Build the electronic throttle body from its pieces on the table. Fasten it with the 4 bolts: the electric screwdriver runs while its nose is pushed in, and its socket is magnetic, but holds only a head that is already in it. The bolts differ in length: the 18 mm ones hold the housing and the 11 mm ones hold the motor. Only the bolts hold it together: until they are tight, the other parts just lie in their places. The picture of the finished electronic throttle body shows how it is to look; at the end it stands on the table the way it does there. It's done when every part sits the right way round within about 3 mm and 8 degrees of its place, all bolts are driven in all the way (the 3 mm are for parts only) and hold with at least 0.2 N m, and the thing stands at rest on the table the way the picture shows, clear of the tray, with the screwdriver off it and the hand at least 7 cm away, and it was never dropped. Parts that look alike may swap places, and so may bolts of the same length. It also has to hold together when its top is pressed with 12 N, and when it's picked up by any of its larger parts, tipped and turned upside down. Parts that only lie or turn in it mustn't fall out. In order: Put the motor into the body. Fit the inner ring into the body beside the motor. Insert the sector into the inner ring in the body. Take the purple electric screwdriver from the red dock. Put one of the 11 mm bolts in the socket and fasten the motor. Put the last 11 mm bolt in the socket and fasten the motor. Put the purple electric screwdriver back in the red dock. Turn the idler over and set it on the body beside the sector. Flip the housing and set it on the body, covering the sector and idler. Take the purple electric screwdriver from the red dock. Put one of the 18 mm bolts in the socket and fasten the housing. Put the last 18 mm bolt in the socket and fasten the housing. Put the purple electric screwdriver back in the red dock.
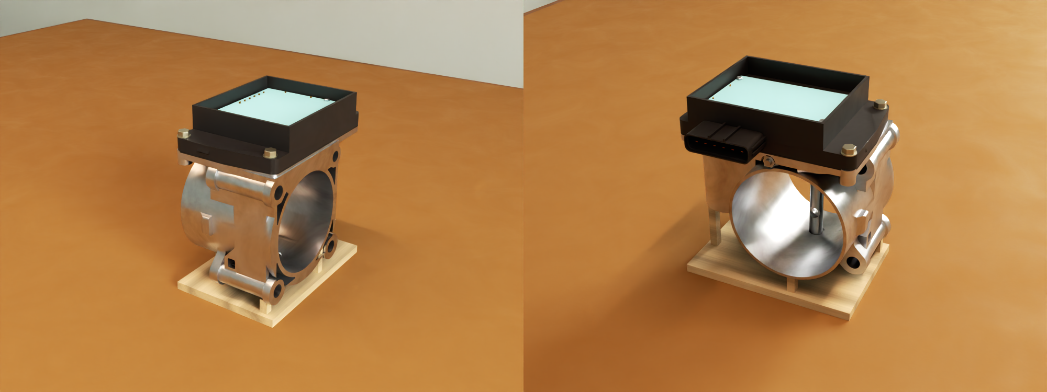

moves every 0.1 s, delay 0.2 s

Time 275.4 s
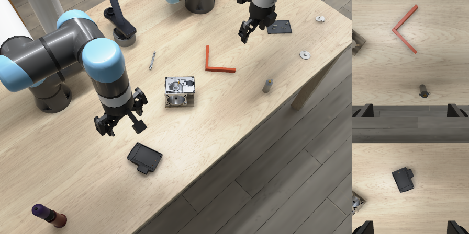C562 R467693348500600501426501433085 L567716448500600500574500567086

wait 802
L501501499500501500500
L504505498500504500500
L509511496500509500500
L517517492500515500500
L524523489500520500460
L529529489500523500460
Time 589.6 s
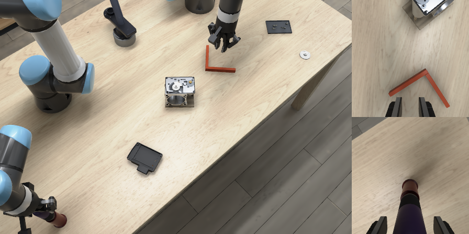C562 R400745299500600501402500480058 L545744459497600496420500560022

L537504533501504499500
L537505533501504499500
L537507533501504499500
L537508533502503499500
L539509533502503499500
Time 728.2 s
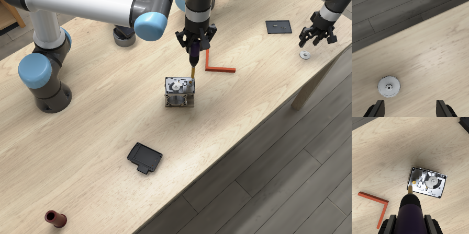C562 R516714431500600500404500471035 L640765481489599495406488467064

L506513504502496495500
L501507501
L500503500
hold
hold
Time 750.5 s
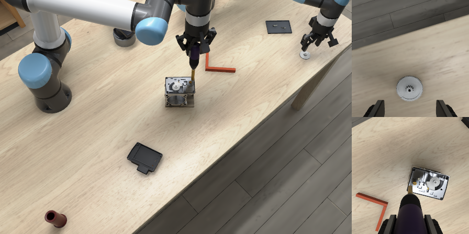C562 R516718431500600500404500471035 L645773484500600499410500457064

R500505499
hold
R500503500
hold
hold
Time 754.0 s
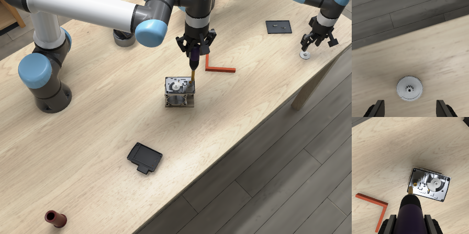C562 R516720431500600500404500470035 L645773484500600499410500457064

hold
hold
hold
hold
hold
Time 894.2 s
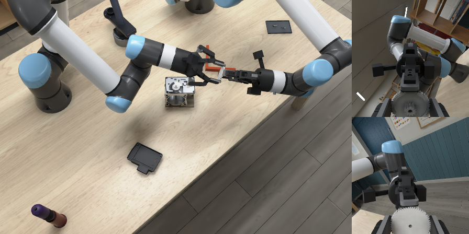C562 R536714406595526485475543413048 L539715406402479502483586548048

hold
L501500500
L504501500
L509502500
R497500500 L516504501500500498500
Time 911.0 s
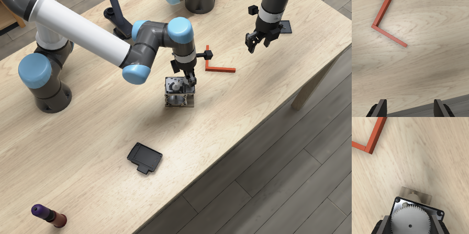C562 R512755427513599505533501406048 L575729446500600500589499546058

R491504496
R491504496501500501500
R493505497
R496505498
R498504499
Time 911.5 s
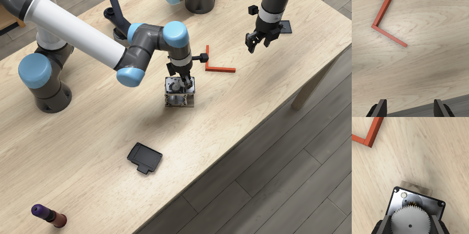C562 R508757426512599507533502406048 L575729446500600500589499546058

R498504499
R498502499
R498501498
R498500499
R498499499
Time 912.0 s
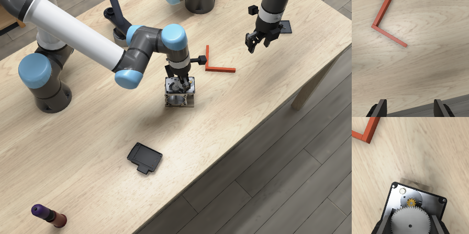C562 R507758425512599507533502406048 L575729446500600500589499546058

R499499500500499500500
R499500501500498501500
R500500501499498502500
R500500501498499503500
R500501501498500504500
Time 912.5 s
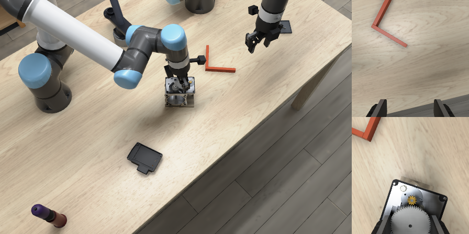C562 R506758425512599507534502406048 L575729446500600500589499546058

R501501500499501503500
R500501499500503502500
R500501499500504501500
R500500499499503501500
R500500500499501501500
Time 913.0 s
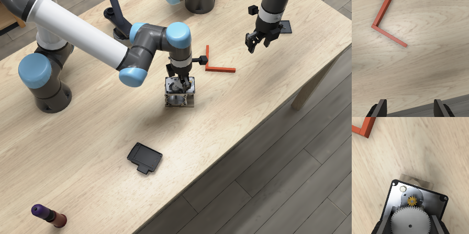C562 R507759425506600504532502405048 L575729446500600500589499546058

R500500500499499501500
hold
R500500500500499501500
hold
hold
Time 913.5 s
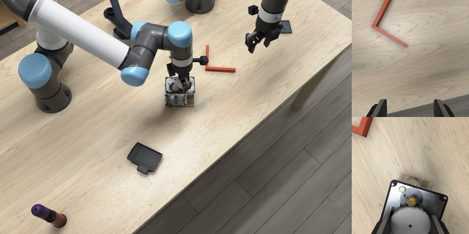C562 R507759425505600503532501405048 L575729446500600500589499546058

hold
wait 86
R500500500499500501500
R500500499499500503500
R500500500499500504500
R500501500498500504500
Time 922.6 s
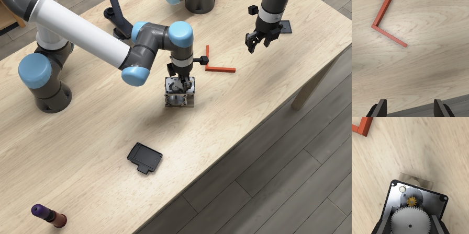C562 R507759425504600503532501405048 L575729446500600500589499546058

R501501500498500504500
R501501501499500503500
hold
hold
R500500500500500500500
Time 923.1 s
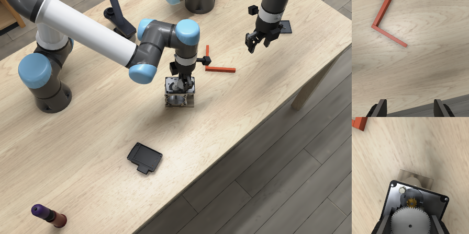C562 R507759425497600500532501405048 L575729446501600500589499546058

hold
hold
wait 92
R500500500500500500514
R500500500500500500513
hold
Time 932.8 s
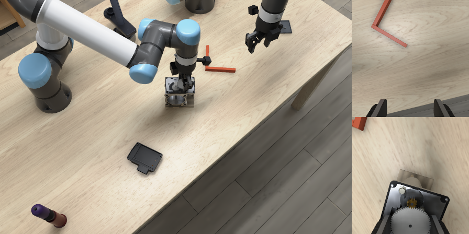C562 R507759425497600500532501405048 L575729446500600500589499546058

hold
hold
R500498500
R500495500
R500489499
R498482498500501500500
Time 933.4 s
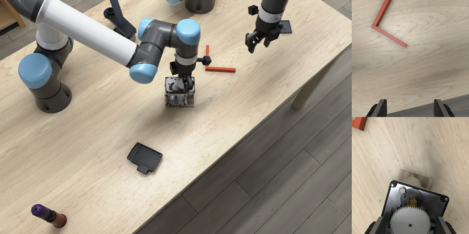C562 R507758425497600500532501405061 L575729446500600500589499546058

R494477493500503500500
R490475487500506500500
R485479478500508500500
R481483469500510500500
R478489463500512500500
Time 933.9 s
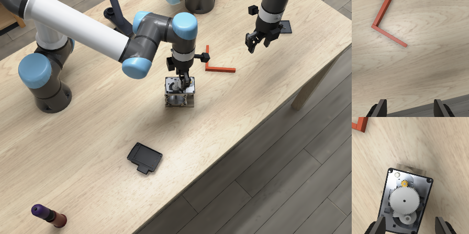C562 R504747421497600500526501404061 L575729446500600500589499546058

R477495462500513500500
R477501461499513500500
R475506460499513500524
R475509459499512500500
R476511460500512500500
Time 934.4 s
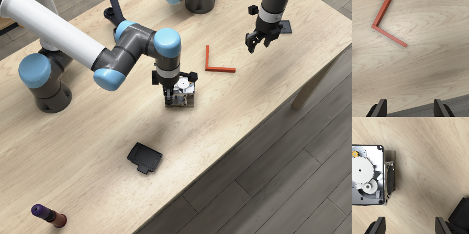C562 R492744400498600501503501400061 L575729446500600500589500546058

R477513461500512500500
R477517463499512500500
R477521464499513500500
R478524466499513500500
R479527468499512500500
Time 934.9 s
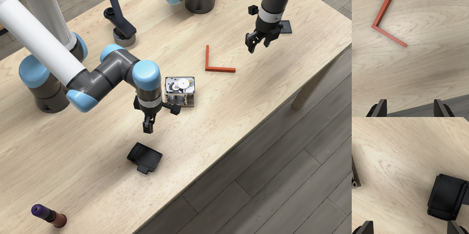C562 R479752378500600501480501402085 L575729446500600500589500546058

R480530469499512500500
R484529474499510500500
R488526481499507500500
R492520488499505500500
R496511495
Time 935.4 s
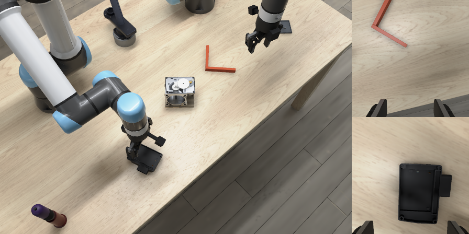C562 R469766362500600501459501409085 L575729446500600500589499546058

R498505499
hold
hold
hold
hold
hold
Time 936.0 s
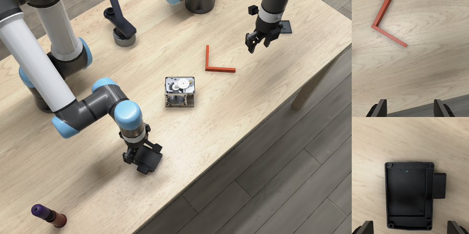C562 R467771359500600501456501410085 L575729446500600500589499546058

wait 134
R500504501
R499509502
R498515502499500499500
R497519501
R498521501
R500519500
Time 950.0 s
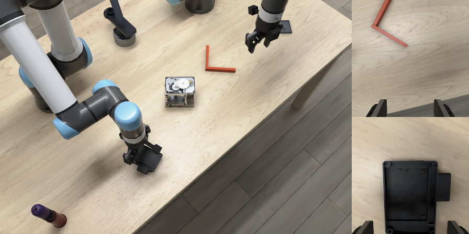C562 R467776360501600500456500410085 L575729446500600500589499546058

R500514500
R499509501
R499505501
R500502500
hold
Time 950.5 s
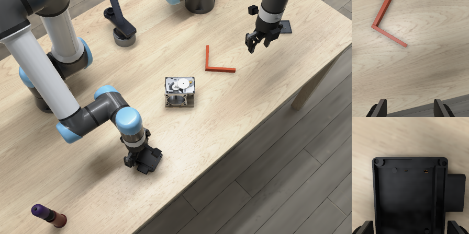C562 R466784360501600500456501410085 L575729446500600500589499546058

hold
R500499500500501499480
hold
R500500500500500500500
hold
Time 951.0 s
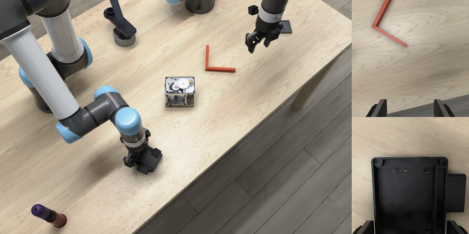C562 R466784360502600500456501410084 L575729446500600500589499546058

hold
hold
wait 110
R500499500 L499500499499502500500
R500495500 L497499497497506500500
R502487501502499500500 L494496494493511500500
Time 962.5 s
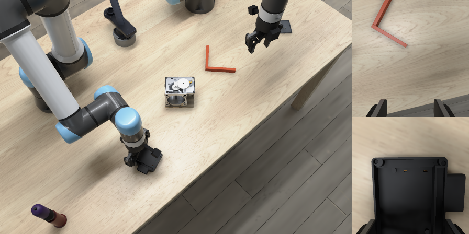C562 R466784360502600500456501410077 L575729446500600500589500546058

R505477503506499499500 L491494492489517500500
R510468504512498498500 L489493490485523499500
R515461506519496497500 L487493489482526497500
R522459507525495496500 L485492488480528495500
R530459508528495495500 L483491486480528493500
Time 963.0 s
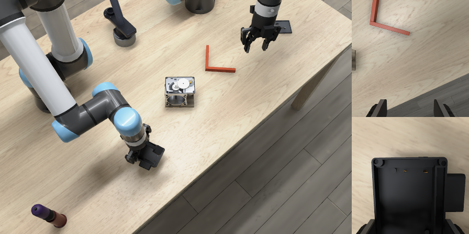C562 R470772362504599512459513410077 L571727442499598481599504516058

R534460509530495495500 L482491485480527491500
R537460509531495494500 L481490485479527489527
R537462509531496493500 L482489485478526487500
R536466508531496492500 L483489485478525486500
R539467509531496492500 L483489485478524484500
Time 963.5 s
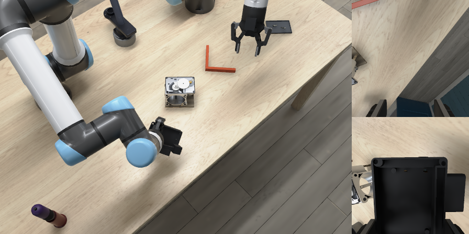C562 R487750367508580559470559425077 L561722433497585448592483466069

R541468512531497492500 L484489485478522482500
R540470515530497492500 L484490484478520481500
R539472517531498491500 L484492481478518480500
R538472519531499491500 L486493480478516479500
R537471521531499491500 L487494480478515477500
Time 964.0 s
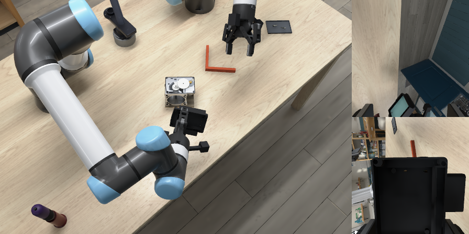C562 R508732374511538592485592464077 L552715425494561421558438448085

R533473524528499492500 L487494480478513477500
R528477527526500493500 L487495478479512477500
R522482526521500494500 L489497479481509480500
R515489524515500496500 L492500481485506485500
R509493519509500498500 L494502484490504491500
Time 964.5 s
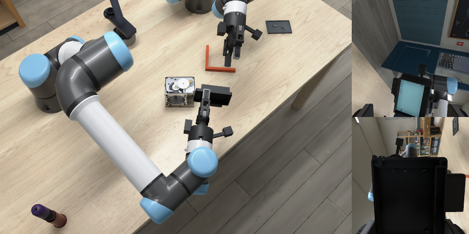C562 R524718386512494599497600507077 L546712414493533406515407466085

R504497512 L498502488495502496500
R501499506 L499502493
hold
hold
R500500500
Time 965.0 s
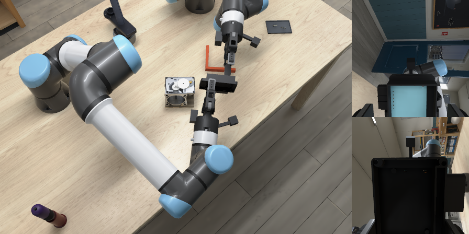C562 R528715395511479597501598521077 L543712407491521403498402480086

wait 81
L501500499
L501500496499500500500
L500501492
L500502487499501500500
L500502485
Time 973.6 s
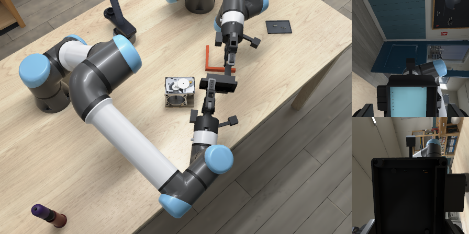C562 R528715395511479597501598521077 L543712406491520402498402480085

L498501486500501501500
L498501488
L498501490
L499501493
L499501496
